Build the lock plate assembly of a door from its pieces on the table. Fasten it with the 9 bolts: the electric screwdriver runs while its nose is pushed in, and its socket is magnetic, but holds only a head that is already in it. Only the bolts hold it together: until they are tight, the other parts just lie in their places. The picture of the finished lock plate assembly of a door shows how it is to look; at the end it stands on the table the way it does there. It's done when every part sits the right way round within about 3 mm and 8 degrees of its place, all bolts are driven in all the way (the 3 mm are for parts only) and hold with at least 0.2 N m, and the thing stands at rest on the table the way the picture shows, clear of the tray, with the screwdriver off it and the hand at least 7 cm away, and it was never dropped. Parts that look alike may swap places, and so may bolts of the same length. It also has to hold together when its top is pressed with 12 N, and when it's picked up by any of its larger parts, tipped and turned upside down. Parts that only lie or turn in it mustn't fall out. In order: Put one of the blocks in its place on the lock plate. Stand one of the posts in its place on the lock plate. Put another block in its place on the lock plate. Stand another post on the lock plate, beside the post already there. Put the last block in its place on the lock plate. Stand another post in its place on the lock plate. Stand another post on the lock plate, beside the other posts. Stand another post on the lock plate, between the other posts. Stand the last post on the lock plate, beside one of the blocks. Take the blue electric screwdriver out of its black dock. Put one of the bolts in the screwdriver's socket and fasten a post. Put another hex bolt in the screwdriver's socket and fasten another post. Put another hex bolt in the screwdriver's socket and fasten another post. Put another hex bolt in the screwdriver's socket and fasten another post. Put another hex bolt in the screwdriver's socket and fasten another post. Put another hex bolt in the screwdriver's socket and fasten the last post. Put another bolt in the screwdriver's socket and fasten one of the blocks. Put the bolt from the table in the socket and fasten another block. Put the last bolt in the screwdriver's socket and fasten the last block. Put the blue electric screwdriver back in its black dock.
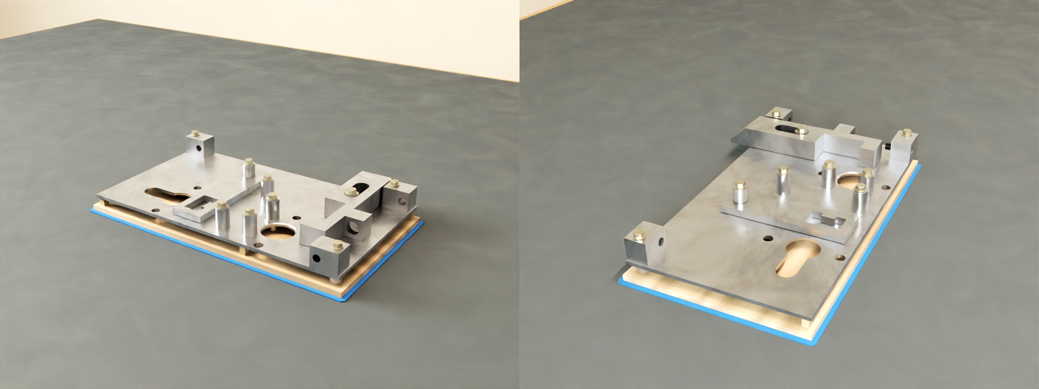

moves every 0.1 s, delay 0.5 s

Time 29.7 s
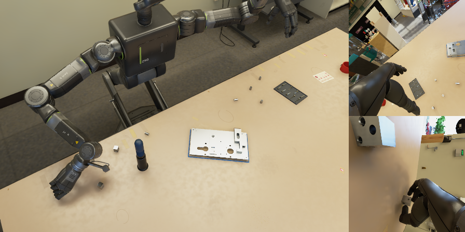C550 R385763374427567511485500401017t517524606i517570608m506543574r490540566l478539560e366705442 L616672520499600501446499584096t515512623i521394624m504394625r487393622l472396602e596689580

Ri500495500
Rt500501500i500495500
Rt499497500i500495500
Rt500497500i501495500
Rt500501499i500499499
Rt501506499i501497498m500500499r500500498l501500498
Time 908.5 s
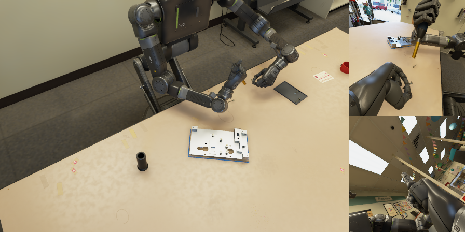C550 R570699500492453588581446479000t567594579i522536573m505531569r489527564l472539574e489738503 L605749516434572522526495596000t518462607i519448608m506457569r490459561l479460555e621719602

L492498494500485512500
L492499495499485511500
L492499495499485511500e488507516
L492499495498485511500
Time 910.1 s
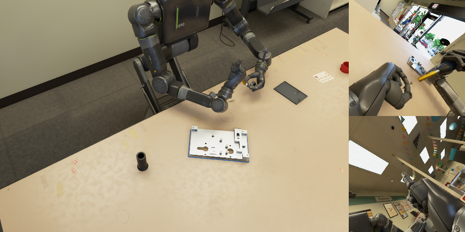C550 R570698500492453588581446479000t567594579i522536573m505531569r489527564l472539574e489737503 L593746505412519456454491588000t518462607i519448608m506457569r490459561l479460555e600733621

hold
hold
hold
hold
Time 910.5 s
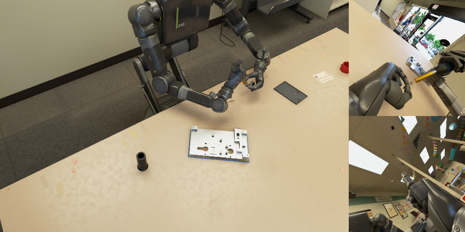C550 R570698500492453588581446479000t567594579i522536573m505531569r489527564l472539574e489737503 L592745504412519456454491588000t518462607i519448608m506457569r490459561l479460555e600733621

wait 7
Lt500498498
hold
hold
L499498500t500498499
hold
hold
hold
hold
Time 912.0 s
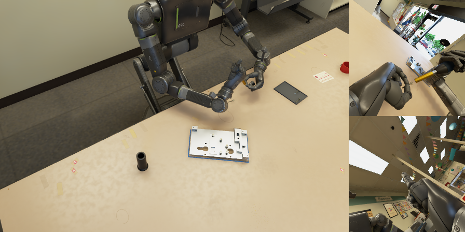C550 R570699500492453588581446479000t567594579i522536573m505531569r489527564l472539574e489737503 L592745504412519456454491588000t518462606i519448608m506457569r490459561l479460555e600733621

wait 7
L499497498499501499500
L498496497498501498500
L497495497497501498500
L497495497
L498496498499500499500
L499497499
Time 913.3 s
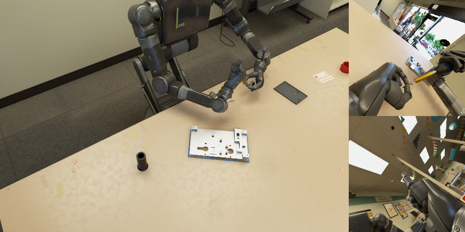C550 R570699500492453588581446479000t567594579i522536573m505531569r489527564l472539574e489737503 L592745504412519456454492588000t518462606i519448608m506457569r490459561l479460555e600733621

L499498500
hold
L498498499
hold
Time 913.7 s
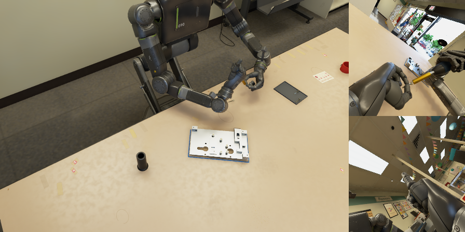C550 R570699500492453588581446479000t567594579i522536573m505531569r489527564l472539574e489737503 L592743502412519456455495589000t518462606i519448608m506457569r490459561l479460555e600734620

L497499499
hold
L497499499
L497499499
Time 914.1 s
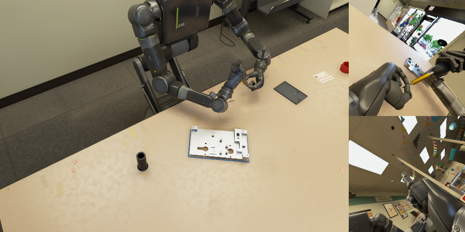C550 R570698500492453588581446479000t567594579i522536573m505531569r489527564l472539574e489737503 L592743502412520456455496589000t518462606i519448608m506457569r490459561l479460555e600734620

Ri500500495 L497499499
L497499499500501499500
L498498499501501497500
L499497499503501494500
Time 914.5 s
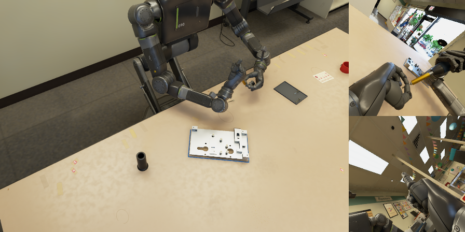C550 R570698500492453588581446479000t567594579i522536573m505531569r489527564l472539574e489737503 L591743502412520456455496589000t518462606i519448608m506457569r490459561l479460555e600734619

L499496500504501492500
L500496500505501492500
L500495500504501493500
L500495500503501494500
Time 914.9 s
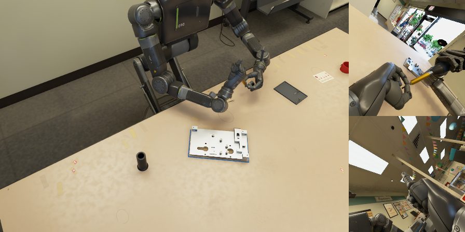C550 R570698500492453588581446479000t567594579i522536573m505531569r489527564l472539574e489737503 L590743502412520457455496589000t518462606i519448608m506457569r490459561l479460555e601734619

L499497501502500496500
L499498500502502498500
L499499500504506501500
L500499499506509504500
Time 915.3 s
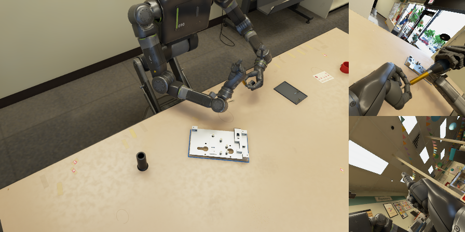C550 R570698500492453588581446479000t567594579i522536573m505531569r489527564l472539574e489737503 L591742501414532460456495590000t518462606i519448608m506457569r490459561l479460555e607729619

L500500499506510505500
L500500498506511504500
L499499498506511504500
L499499499506511504500
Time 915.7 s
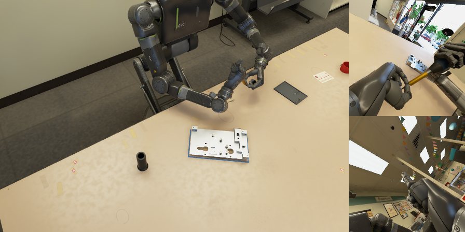C550 R570698500492453588581445478000t567594579i522536573m505531569r489527564l472539574e489737503 L591741502415537463458494591000t518462606i519448608m506457569r490459561l479460555e610728618

L499498499506511505500
L499498500505509504500
L499498500502505502500
L499499500
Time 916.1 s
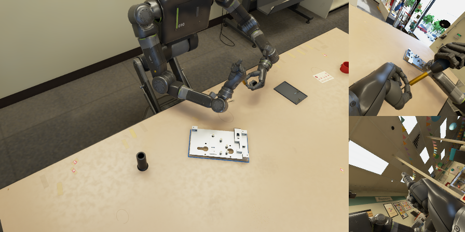C550 R570699500492453588581445478000t567594579i522536573m505531569r489527564l472539574e489737503 L591742502409534477471485594000t518462606i519448608m506457569r490459561l479460555e612727612

hold
hold
hold
hold
